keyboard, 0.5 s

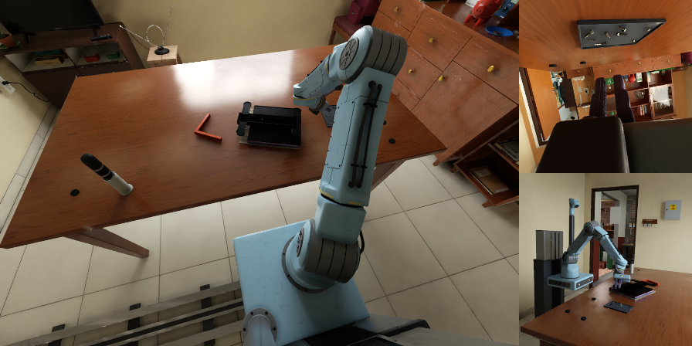R 299 562 691, 70 62 36, -46 1 89, 11. Base. Camera 657, 0 84 54, 100 0 0

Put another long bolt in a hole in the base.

> d13 f45 w3 i1 q8 l2
